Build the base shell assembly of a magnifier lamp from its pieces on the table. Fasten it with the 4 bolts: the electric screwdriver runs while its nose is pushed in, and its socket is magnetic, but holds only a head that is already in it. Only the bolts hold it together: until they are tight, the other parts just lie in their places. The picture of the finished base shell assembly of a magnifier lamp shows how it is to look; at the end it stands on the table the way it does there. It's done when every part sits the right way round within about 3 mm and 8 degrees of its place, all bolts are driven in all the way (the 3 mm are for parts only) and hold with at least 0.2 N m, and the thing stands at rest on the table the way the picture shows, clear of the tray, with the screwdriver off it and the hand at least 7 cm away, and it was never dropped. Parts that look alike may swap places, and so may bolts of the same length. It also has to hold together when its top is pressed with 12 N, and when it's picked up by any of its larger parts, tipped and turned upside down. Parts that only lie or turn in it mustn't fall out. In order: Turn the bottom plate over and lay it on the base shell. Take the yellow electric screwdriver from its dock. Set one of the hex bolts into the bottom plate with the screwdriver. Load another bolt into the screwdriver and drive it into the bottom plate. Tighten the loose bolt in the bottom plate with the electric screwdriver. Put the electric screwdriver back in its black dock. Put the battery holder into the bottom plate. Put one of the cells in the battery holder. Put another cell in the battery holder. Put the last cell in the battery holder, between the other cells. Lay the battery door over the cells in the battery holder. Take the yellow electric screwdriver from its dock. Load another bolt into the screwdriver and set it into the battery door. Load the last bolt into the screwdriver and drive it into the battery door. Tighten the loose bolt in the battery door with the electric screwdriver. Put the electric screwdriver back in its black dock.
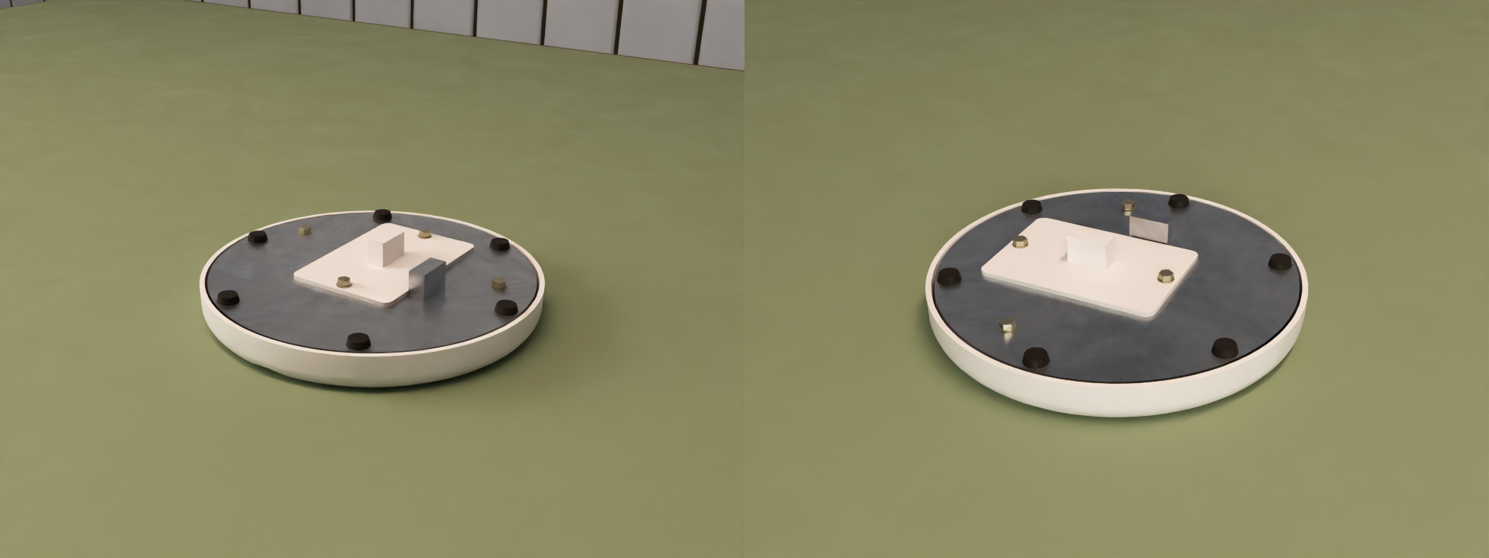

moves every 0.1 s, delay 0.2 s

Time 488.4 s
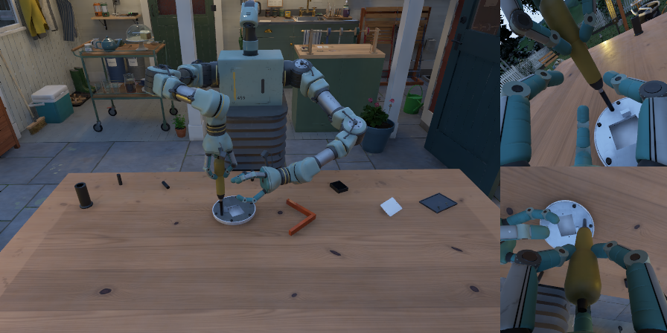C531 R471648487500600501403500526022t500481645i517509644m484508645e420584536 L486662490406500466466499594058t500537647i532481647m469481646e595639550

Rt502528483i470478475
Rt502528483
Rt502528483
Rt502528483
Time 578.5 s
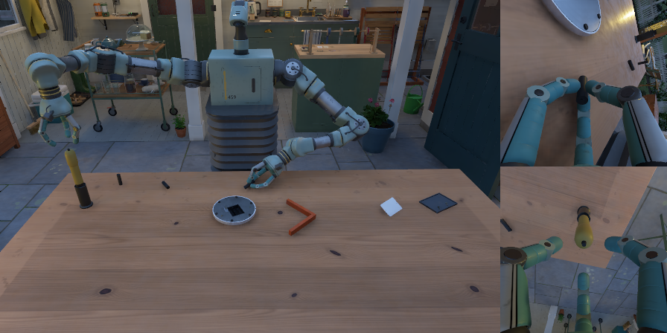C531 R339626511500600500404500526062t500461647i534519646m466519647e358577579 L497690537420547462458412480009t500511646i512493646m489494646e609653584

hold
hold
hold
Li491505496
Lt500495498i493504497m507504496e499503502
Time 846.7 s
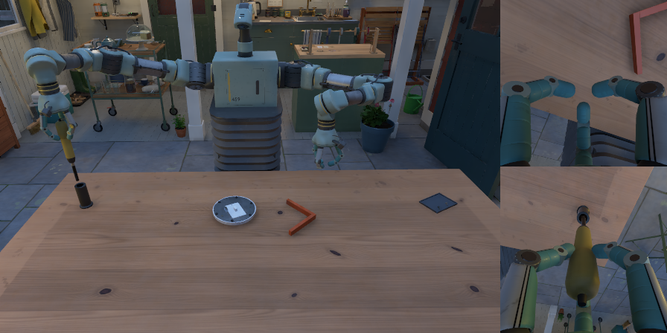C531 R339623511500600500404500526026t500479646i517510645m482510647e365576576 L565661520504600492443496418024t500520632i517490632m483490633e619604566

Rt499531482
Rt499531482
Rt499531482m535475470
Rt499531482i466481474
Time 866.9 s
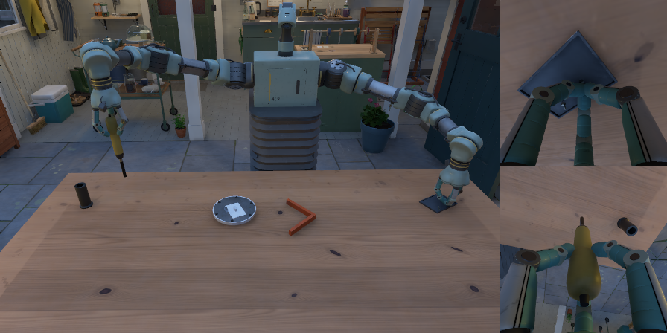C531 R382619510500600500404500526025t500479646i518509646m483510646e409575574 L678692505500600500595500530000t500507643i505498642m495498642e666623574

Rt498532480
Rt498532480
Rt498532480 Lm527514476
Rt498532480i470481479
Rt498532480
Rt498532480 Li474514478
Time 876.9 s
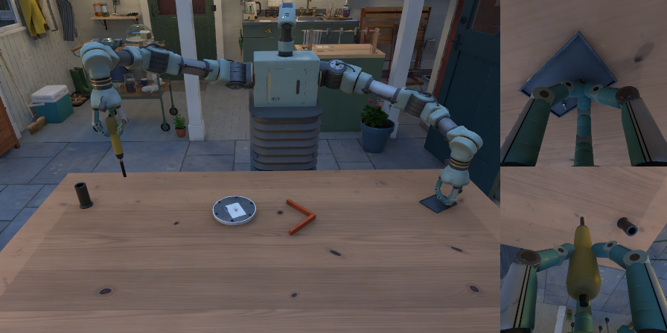C531 R382619510500600500404500526025t500479646i518510645m483510647e409575574 L678692505500600500595500530000t500507643i505498642m495498643e666623574

Rt499532481 L500483502
Rt499532480
Rt499532480
Rt499532481 L500498501
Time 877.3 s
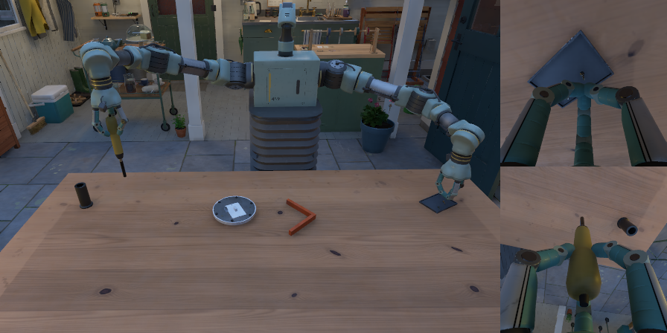C531 R382619510500600500404500526025t500479646i518510645m483510647e409575574 L678686505500600500595500530000t500507643i505498642m495498643e667620575

Rt499532481 L500498501
Rt499532481
Rt499532480
Rt499532480
Rt499532481
Rt499532481
Rt499532481
Rt499532480
Rt499532480
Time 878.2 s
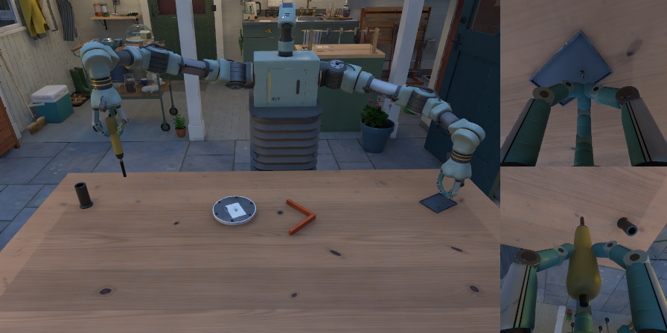C531 R382619510500600500404500526025t500479646i518510645m483510647e409575574 L678685505500600500595500530000t500507643i505498642m495498643e667620575

Rt499532481
Rt499532481
Rt499532481
Rt499532480
Rt499532480
Rt499532480
Rt499532481
Rt499532481
Rt499532481m534475470
Rt499532480
Rt499532480
Rt499532480
Rt499532480
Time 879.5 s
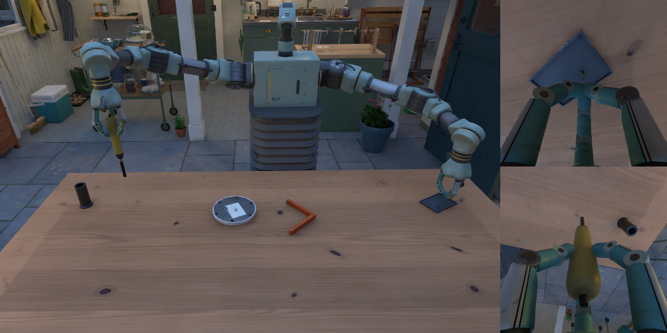C531 R382619510500600500404500526025t500479646i518510645m483510646e409575574 L677685505500600500595500530000t500507643i505498642m495498643e667620575

Rt499532480
Rt499532480
Rt499532480
Rt499532480
Rt499532480i470480478
Rt499532480
Rt499532480
Rt499532480
Rt499532480
Rt499532480m535475470
Rt499532480
Rt499532480
Rt499532480
Rt499532480
Rt499532480
Rt499532480
Rt499532480
Rt499532480
Rt499532480
Rt499532480
Rt499532480
Rt499532480
Rt499532480
Rt499532480
Rt499532480
Rt499532480
Rt499532480
Rt499532480
Rt499532480
Rt499532480
Rt499532480
Rt499532480
Rt499532480
Rt499532480
Rt499532480
Rt499532480
Rt499532480
Rt499532480
Rt499532480m535476470
Rt499532480
Rt499532480
Rt499532480
Rt499532480
Rt499532480
Rt499532480
Rt499532480
Rt499532480
Rt499532480
Rt499532480
Rt499532480
Rt499532480
Rt499532480
Rt499532480
Rt499532480
Rt499532480
Rt499532480
Rt499532480
Rt499532480
Rt499532480
Rt499532480
Rt499532480
Rt499532480
Rt499532480
Rt499532480
Rt499532480
Rt499532480
Rt499532480
Rt499532480
Rt499532480
Rt499532480
Rt499532480
Rt499532480
Rt499532480
Rt499532480
Rt499532480
Rt499532480
Rt499532480
Rt499532480
Rt499532480
Rt499532480
Rt499532480 L500498501
Rt499532480 L500495502
Rt499532480 L500493502t500481487i476513480m525514479
Rt499532480 L500493502500499500500t500482488i478512482m523512481
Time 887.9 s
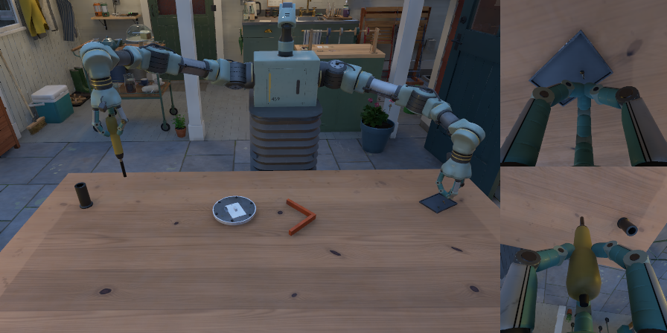C531 R382619510500600500404500526025t500479646i518509645m483510646e409575574 L677685505500600500595500530000t500507643i505498642m495498643e667620575

Rt499532480 L500494501t500483490i479511484m522512483
Rt499532480 L500496501500498500500t500490495i487507492m514507491
Rt499532480 L500499501t500502501i501499501m499499501
Rt499532480 L499502501500498500500t500508502i507495503m493495503
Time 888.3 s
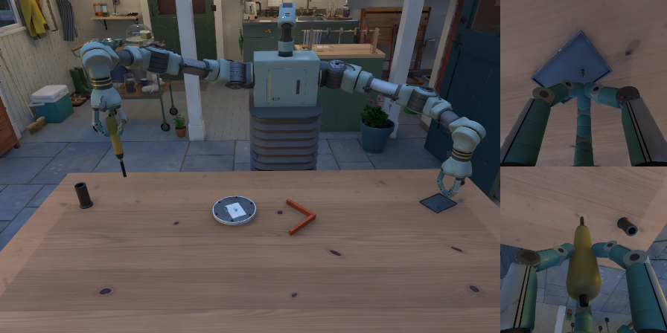C531 R382619510500600500404500526025t500479646i518509645m483510646e409575574 L678683505500600500595500531000t500507644i505498643m495498643e668619575

Rt499532480 L499504501t500507502i507495503m493495503
Rt499532480
Rt499532480
Rt499532480
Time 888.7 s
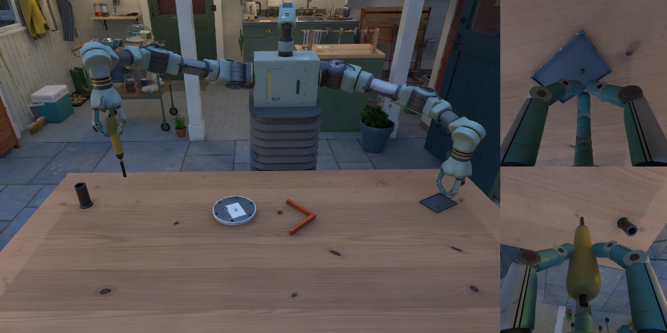C531 R382619510500600500404500526025t500479646i518509645m483510646e409575574 L677684505500600500594500533009t500513646i510494645m490494646e667619575

Rt499532480
Rt499532480
Rt499532480
Rt499532480
Rt499532480
Rt499532480
Rt499532480
Rt499532480
Rt499532480
Rt499532480
Rt499532480
Rt499532480
Rt499532480
Rt499532480
Rt499532480
Rt499532480
Rt499532480
Rt499532480
Rt499532480
Rt499532480
Rt499532480 L501502501
Rt499532480 L501506501t500498500i499501500m501501500
Rt499532480 L501512501t500496499i496502498m505503498
Rt499532480 L500515501t500490495i488507493m513508492
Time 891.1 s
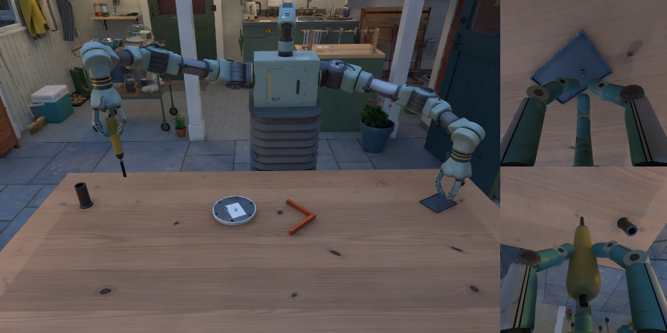C531 R382619510500600500404500526025t500479646i518509645m483510646e409575574 L677684505500600500594500533014t500515647i513493646m487493647e667619575

Rt499532480 L500516501t500500501i500500501m500500501
Rt499532480 L500513502t500503501m496498502
Rt499532480 L500510501t500504502i504497503
Rt499532480 L500507501
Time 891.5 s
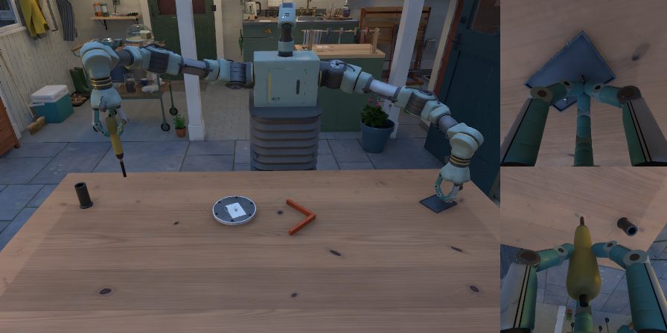C531 R382619510500600500404500526025t500479646i518509645m483510646e409575574 L677690505500600500594500533003t500511645i508496645m492496645e667622574

Rt499532480 L500504501
Rt499532480
Rt499532480
Rt499532480 Lt500498500i498501500m502501500
Rt499532480 Lt500493497i491505495m510505495
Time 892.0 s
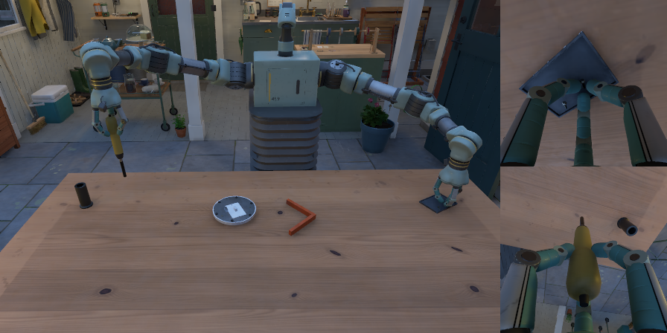C531 R382619510500600500404500526025t500479646i518509645m483510646e409575574 L677692505500600500594500533010t500513646i511494646m489494646e666623574

Rt499532480 Lt500483490i478512485m522512485
Rt499532480 L500501501t500477485i472516476m528516476
Rt499532480 Lt500482489i477513482m522513482
Rt499532480 L500499502t500482489i476512481m524513480
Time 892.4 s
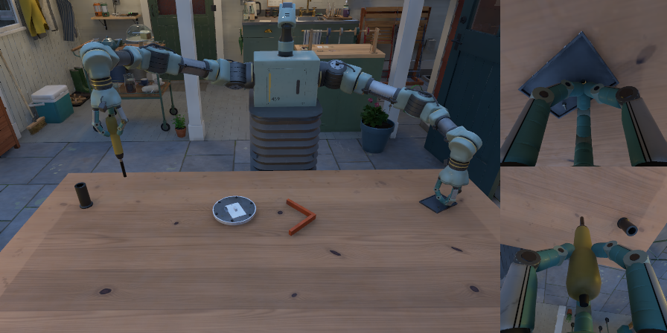C531 R382619510500600500404500526025t500479646i518509645m483510646e409575574 L677692505500600500594500533000t500507644i505497643m494497643e666623574

Rt499532480 Lt500482488i476513480m525514479
Rt499532480 Lt500481487i475513478m526515478
Rt499532480 Li474514477m526515477
Rt499532480 L500498501t500480486i473514476m527516476
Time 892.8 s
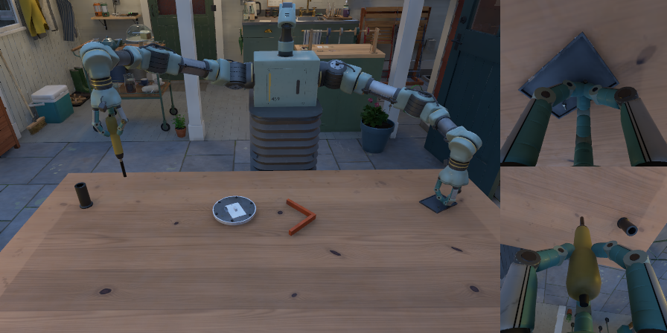C531 R382619510500600500404500526025t500479646i518509645m483510646e409575574 L677692505500600500594500533000t500505643i505499643m495497643e666623574

Rt499532480 L501497501t500479485i473514475m528516475
Rt499532480 L501493501i472514474m528517474
Rt499532480 L501487501t500478484i471515473m529517473
Rt499532480 L500481500i471515472m529517472
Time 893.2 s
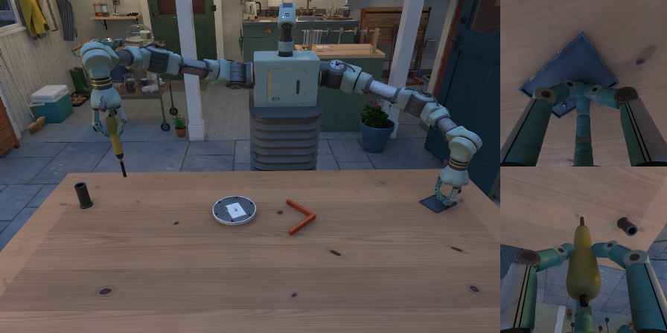C531 R382619510500600500404500526025t500479646i518509645m483510646e409575574 L677692505500600500594500533000t500505643i505499643m495497643e666623574

Rt499532480 L500479500
Rt499532480 L500482501
Rt499532480
Rt499532480 L500494502
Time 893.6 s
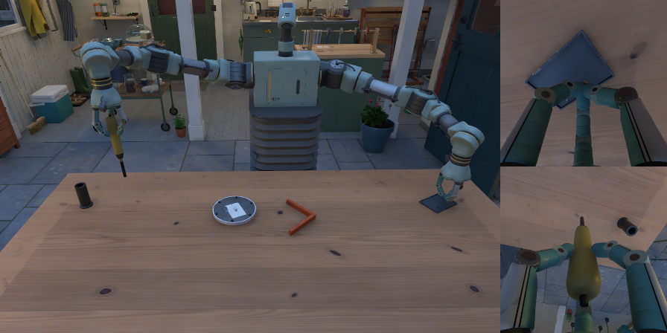C531 R382619510500600500404500526025t500479646i518509645m483510646e409575574 L677688505500600500594500533000t500505643i505499643m495496643e667621574

Rt499532480
Rt499532480
Rt499532480
Rt499532480
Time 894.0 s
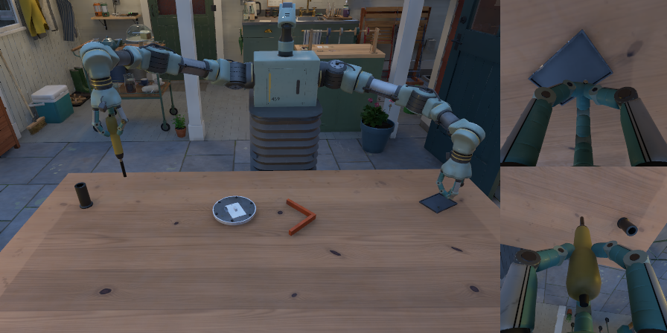C531 R382619510500600500404500526025t500479646i518509645m483510646e409575574 L677685505500600500594500533000t500505643i505499643m495496643e667620575

Rt499532480
Rt499532480
Rt499532480
Rt499532480
Rt499532480
Rt499532480
Rt499532480
Rt499532480
Rt499532480
Rt499532480
Rt499532480
Rt499532480 L501495501
Rt499532480 L501490501
Rt499532480 L501484502
Rt499532480 L501482502
Rt499532480 L500483502
Rt499532480 L500485501
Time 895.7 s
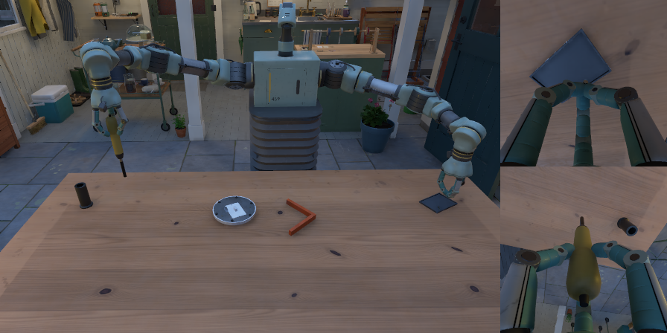C531 R382619510500600500404500526025t500479646i518509645m483510646e409575574 L678683505500600500594500533000t500505643i505499643m495496643e667618575

Rt499532480
Rt499532480
Rt499532480
Rt499532480
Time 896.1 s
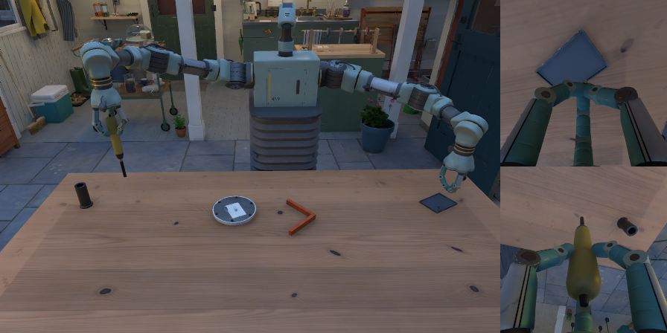C531 R382619510500600500404500526025t500479646i518509645m483510646e409575574 L678678505500600500594500533000t500505643i505499643m495496643e668616575

Rt499532480 L500498501
Rt499532480
Rt499532480
Rt499532480 B500497500
Rt499532480 B500486500
Rt499532480 B499471500
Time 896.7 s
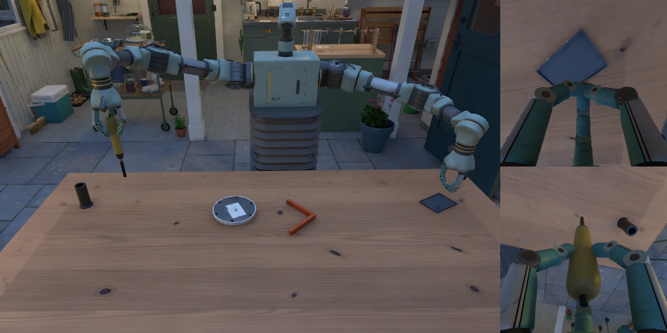C531 R382619510500600500404500526025t500479646i518509645m483510646e409575574 L678677505500600500594500533000t500505643i505499643m495496643e668616575

Rt499532480i470480477 B498455501
Rt499532480 B498445501
Rt499532480 B498441501
Rt499532480 B499444500
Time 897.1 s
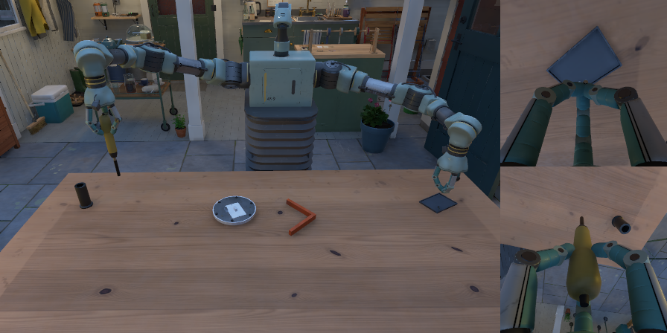C531 R374618510499600500404499526025t500479646i518509645m483510646e399576574 L669678505499600500594501533000t500505643i505499643m495496643e658616576

Rt499532480 B499452500
Rt499532480 B499466500
Rt499532480 B499483501
Rt499532480 L505502502
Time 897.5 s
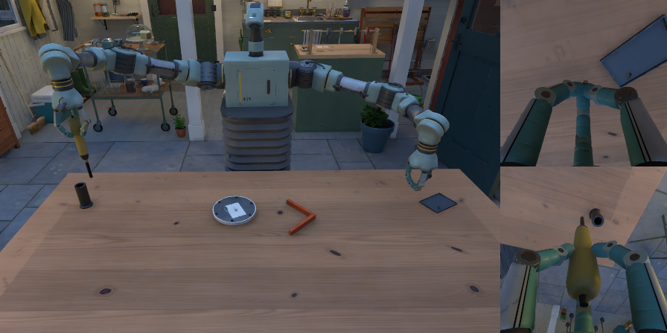C531 R349620511500600500404500526025t500479646i518509645m483510646e377575575 L645676506501600500594499533000t500505643i505499643m495496643e636616576

Rt499532480
Rt499532480
Rt499532480
Rt499532480
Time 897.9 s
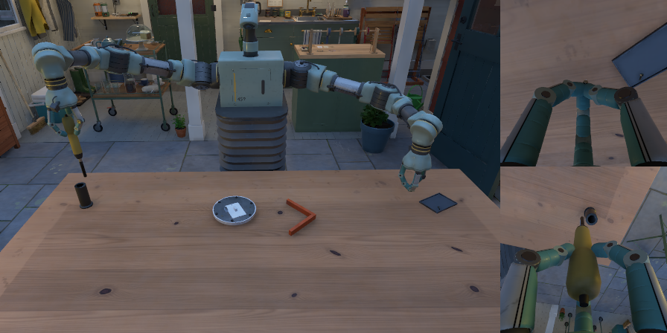C531 R346619511500600500403500526025t500479646i518509645m483510646e373575575 L642677507500600500594500533000t500505643i505499643m495496643e632616577

Rt499532480
Rt499532480
Rt499532480
Rt499532480
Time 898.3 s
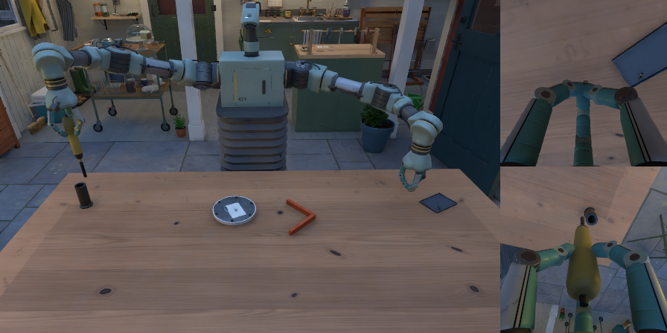C531 R346619511500600500403500526025t500479646i518509645m483510646e373575575 L642677507500600500594500533000t500505643i505499643m495496643e632616577

Rt499532480
Rt499532480
Rt499532480
Rt499532480
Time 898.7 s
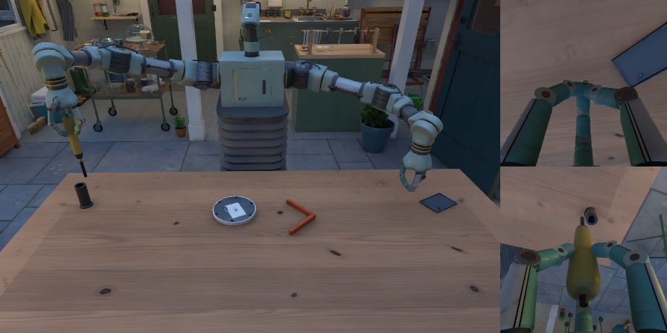C531 R346619511500600500403500526025t500479646i518509645m483510646e373575575 L642677507500600500594500533000t500505643i505499643m495496643e632616577

Rt499532480
Rt499532480
Rt499532480
Rt499532480
Rt499532480
Rt499532480
Rt499532480
Rt499532480
Rt499532480
Rt499532480
Rt499532480
Rt499532480
Rt499532480
Rt499532480
Rt499532480
Rt499532480
Rt499532480
Rt499532480
Rt499532480
Rt499532480
Rt499532480
Rt499532480
Rt499532480
Rt499532480
Rt499532480
Rt499532480
Rt499532480
Rt499532480
Rt499532480
Rt499532480
Rt499532480
Rt499532480
Rt499532480
Rt499532480
Rt499532480
Rt499532480
Rt499532480
Rt499532480
Rt499532480
Rt499532480
Rt499532480
Rt499532480
Rt499532480
Rt499532480
Rt499532480
Rt499532480
R503498502t499532480 L500498501
R509498503t499532480 L500495501
R520497505t499532480m534475470 L499491502500501500500
R534497506t499532480 L497485502500503501500
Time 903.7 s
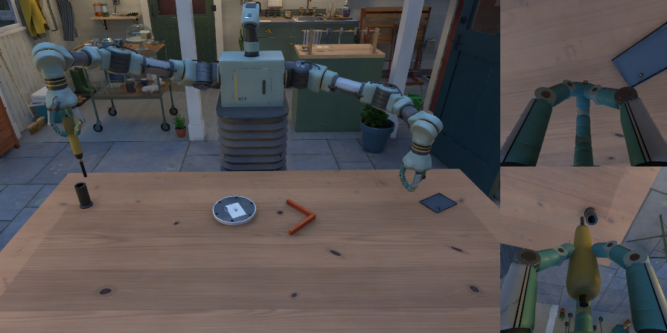C531 R346619511500600500403500526025t500479646i518509645m483510646e373575575 L642677507500600500594500533000t500505643i505499643m495496643e632616577

R549497507t499532480 L493482504499507502500
R561497508t499532480 L484482505497515504500
R570498509t499532480 L474486507496524506500
R574498509501500500500t499532480 L464492509494533509500
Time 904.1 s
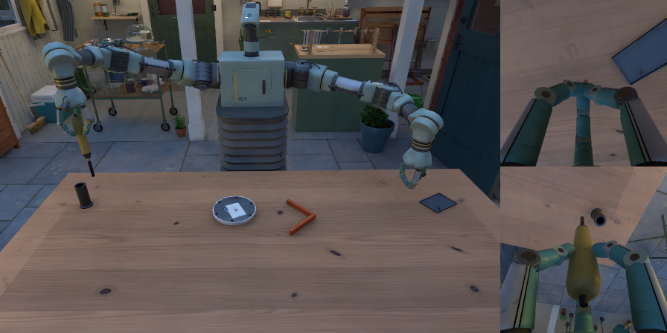C531 R355619512499600500403499526025t500479646i518509645m483509646e370576580 L641674507499600500595501531000t500505643i505499643m495496643e632614577

R575498509t499532480 L456496510493540510500
R575498509t499532480m534476471 L451500511490545511500
R576498509t499532480 L449501510488547511500
R576499509t499532480 L448502511486547511500
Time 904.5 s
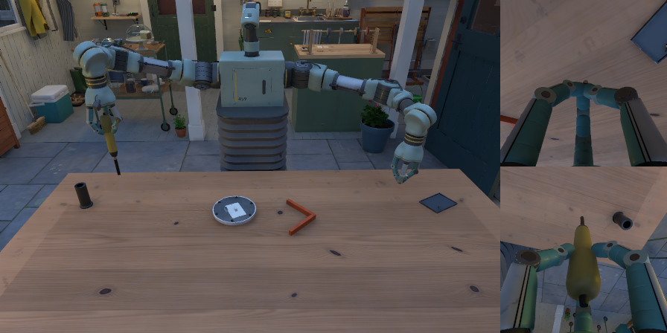C531 R379619514499600501403499526025t500479646i518509645m483509646e368576582 L631671509490599496600510498000t500505643i505499643m495496643e635614582

R576499508t499532480 L448502511485546510500
R575500508500500500500t499532480 L448502511483545509500
R574500509t499532480 L448503511481544509500
R575499510t499532480 L448502512479544508500
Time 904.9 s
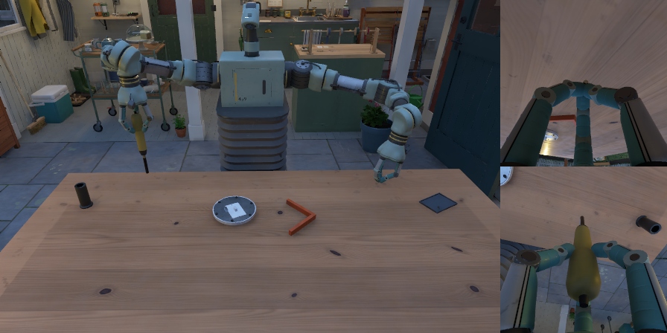C531 R404619517499600501403499526024t500479646i518509645m483509646e372575577 L613671512475596491582516445000t500505643i505499643m495496643e637615587

R575499512t499532480 L448502513477544508500
R576498512t499532480 L448501512475543507500
R576498511501500500500t499532480 L449501511474542507500
R576498510t499532480 L449501511472541506500
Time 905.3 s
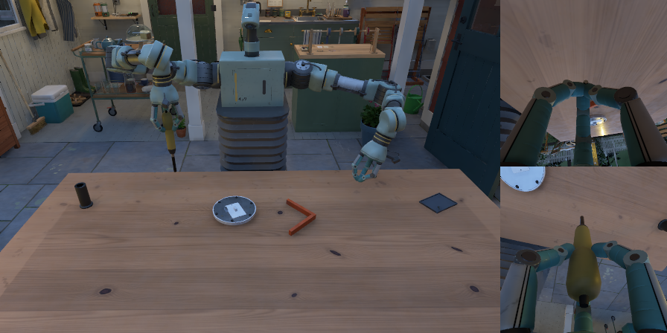C531 R429620520498600501403498526024t500479646i518509645m483509646e380574567 L595673515460591486543505410000t500505643i505499643m495496643e639618591

R576498509t499532480 L449501511470540506500
R575498510t499532480 L449502511469538505500
R574497510t499532480 L448502511468537505500
R573498510t499532480 L448503511467535504500
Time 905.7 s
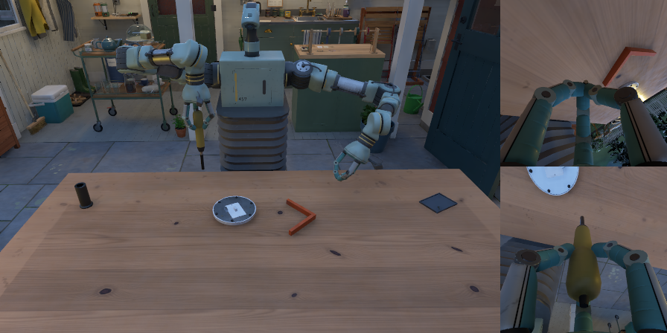C531 R452620523498600502403497526024t500479646i518509645m483509646e395571554 L580673518448583482502480402000t500505643i505499643m495496643e639621593

R571499509t499532480m533477472e562503472 L447503511465534503500
R566500509t499532480 L446503512463533503500
R556500508t499532480 L445503512461532502500
R541499506t499532480i470479477 L446503513460531502500
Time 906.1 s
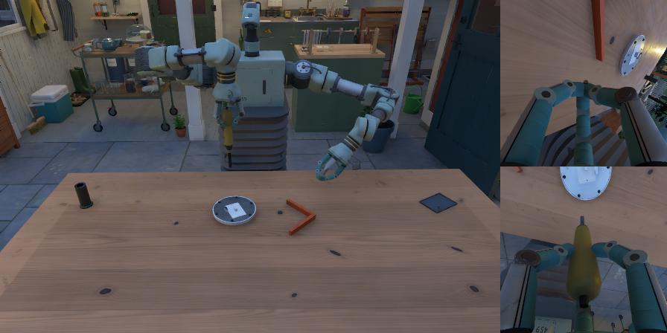C531 R477620525498600502403497526024t500479646i518509645m483509646e414570544 L563674521435573478465446423000t500505643i505499643m495496643e638626593

R526498504t499532480 L447502512460529501500
Rt499532480 L448502512459527501500e488524490
Rt499532480m533477473 L448502511458525501500
Rt499532480 L448503512456523501500
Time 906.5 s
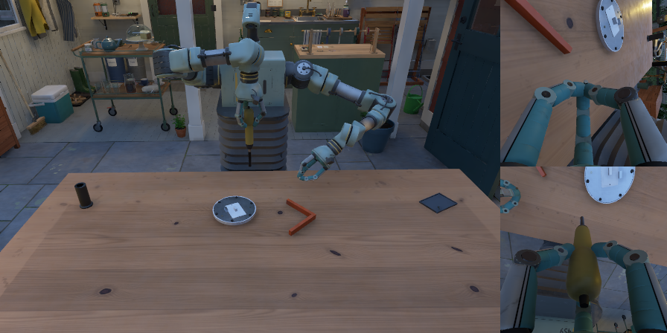C531 R496620528498600502403497526024t500479646i518509645m484509646e429571539 L542675525423559474445419477000t500505643i505499643m495496643e635633591

Rt499532480 L447503511456522500500
Rt499532480 L448502510458519500500
Rt499532480 L450501507463516500500
Rt499532480 L453500504470512500500
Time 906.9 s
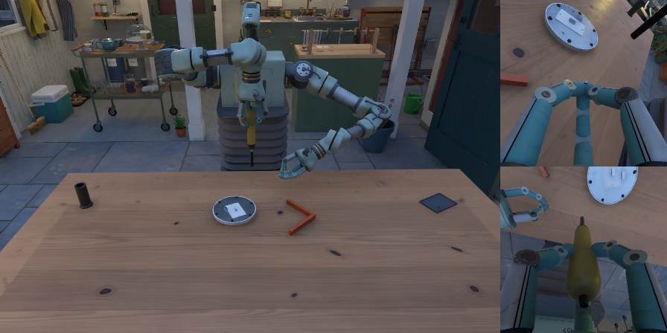C531 R497620528498600502403498526024t500479646i518509645m484509646e430571539 L525676528415545471447422533000t500505643i505499643m495496643e630642588

R499498501t499532480 L457500500479508500500
Rt499532480 L463500496488504500500
Rt499532480 L471499494
Rt499532480i469480476 L479498495498500500500
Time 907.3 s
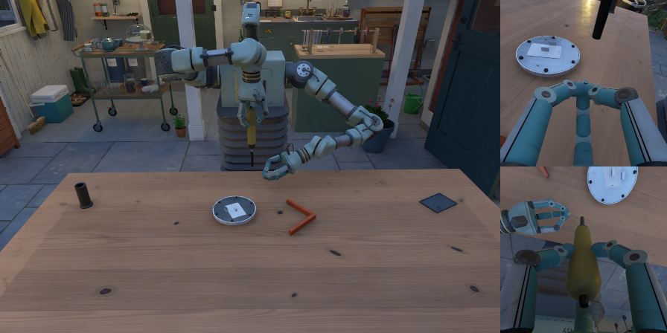C531 R497620528498600502403498526024t500479646i518509645m484509646e430571539 L509677529411534471456441568000t500505643i505499643m495496643e622652583

Rt499532480 L486498497
Rt499532480
Rt499532480
Rt499532480m532477474
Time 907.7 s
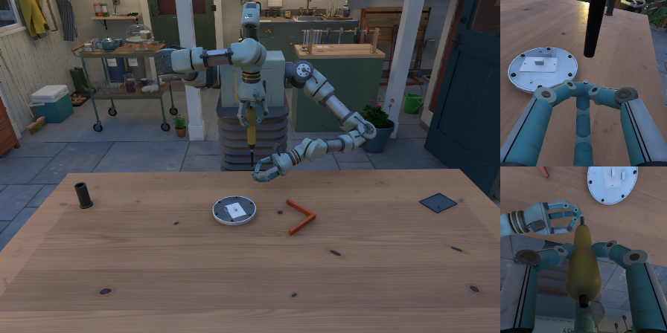C531 R497620528498600502403498526024t500479646i518509645m484509646e430571539 L501677527410532470457445571000t500505643i505499643m495496643e615658579

Rt499532480
Rt499532480
Rt499532480i469479476
Rt499532480
Rt499532480
Rt499532480
Rt499532480
Rt499532480
Rt499532480
Rt499532480
Rt499532480
Rt499532480
Rt499532480
Rt499532480
Rt499532480
Rt499532480
Rt499532480m532478475
Rt499532480
Rt499532480
Rt499532480
Rt499532480
Rt499532480
Rt499532480i469479475
Rt499532480
Rt499532480
Rt499532480
Rt499532480
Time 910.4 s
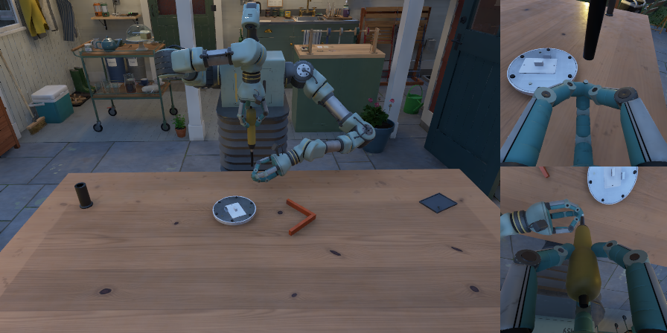C531 R497620528498600502403498526024t500479646i518509645m484509646e430571539 L500677527410532470456445571000t500505643i505499643m495496643e614658579

Rt499532480
Rt499532480
Rt499532479
Rt499532479
Rt499532480
Rt499532480
Rt499532480
Rt499532480
Rt499532480
Rt499532480i468479475
Rt499532480
Rt499532480
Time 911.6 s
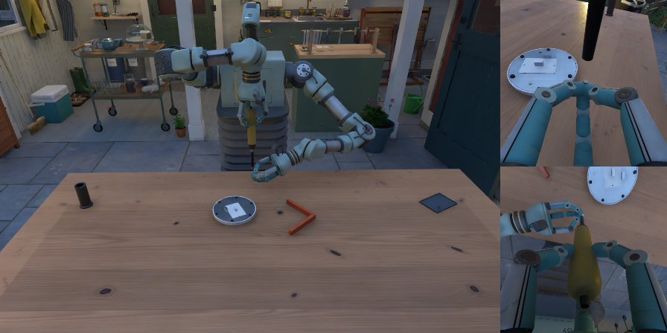C531 R497620528498600502403498526024t500479646i518509645m484509646e430571539 L500677527410532470456445571000t500505643i505499643m495496643e614658579

Rt499532480
Rt499532480
Rt499532480
Rt499532480i468478474
Rt499532480
Rt499532480
Rt499532480
Rt499532480
Rt499532480
Rt499532480
Rt499532480m531478476
Rt499532480
R499499501t499532480
R499502502t499532480
R499506502t499532480
R498511502t499532480
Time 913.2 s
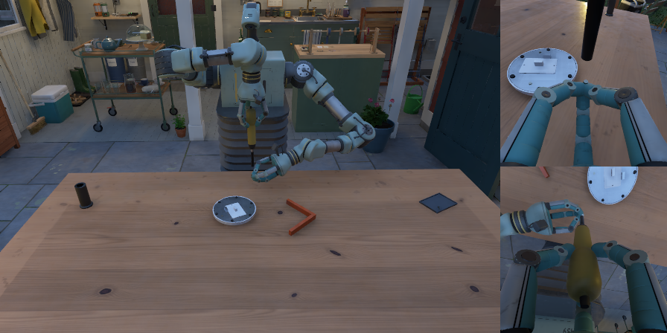C531 R497621528498600502403498526024t500479646i518509645m483509646e430571539 L500677527410532470456445571000t500505643i505499643m495496643e614658579

R498513501t499532480
R498515501500500500500t499532480
R499514501t499532480
R498512502t499532480
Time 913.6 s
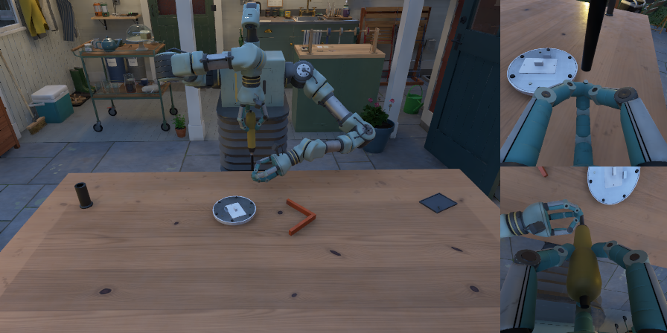C531 R497625528498600502403498526024t500479646i518509645m483509646e430573538 L500677527410532470456445571000t500505643i505499643m495496643e614658579

R498508502t499532480
Rt499532480
Rt499532480
Rt499532480 L499498501
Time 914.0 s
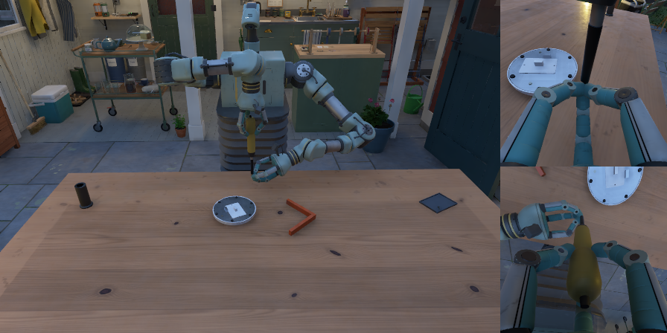C531 R497629528498600502403497526024t500479646i518509645m483509646e429577537 L500677527410532470456445571000t500505643i505499643m495496643e614658579

Rt499532480
Rt499532480
Rt499532480
Rt499532480
Rt499532480
Rt499532480i468478473
Rt499532480
Rt499532480
Rt499532480
Rt499532480
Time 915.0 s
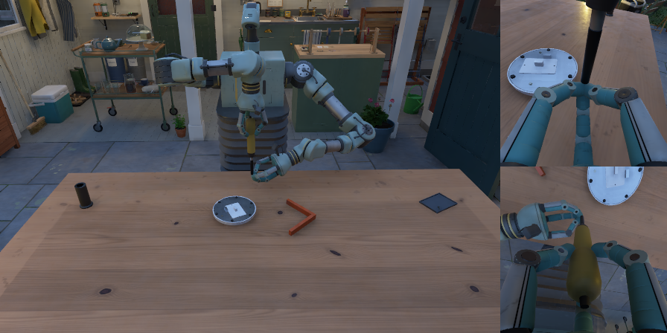C531 R497629528498600502403497526024t500479646i518509645m483509646e429577537 L500677527410532470456445571000t500505643i505499643m495496643e614658579

Rt499532480
Rt499532480
Rt499532480
Rt499532480
R498498501t499532480
Rt499532480
Rt499532480
Rt499532480
Rt499532480
Rt499532480
Rt499532480
Rt499532480
Rt499532480
Rt499532480
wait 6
Rm531479477
R499497502
R498497503
